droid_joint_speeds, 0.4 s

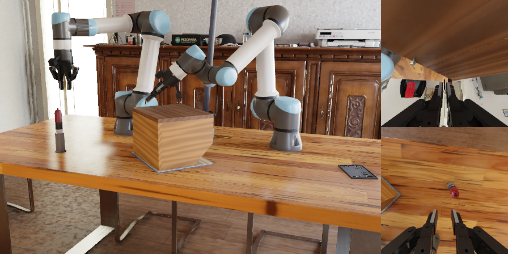R joints -27 -12 108 96 90 -33, 480 -482 302, 0 0 -100, 11 -99 0, 27. L joints 40 7 120 168 65 153, 355 -136 248, 18 -70 -69, 97 24 0, 6. Camera 1868 603 491, -92 -33 -22, -34 94 0

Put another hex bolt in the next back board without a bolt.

[0.00, 0.00, 0.00, 0.00, 0.00, 0.00, 0.68, -0.01, 0.00, 0.03, 0.02, -0.01, -0.01, 0.99]
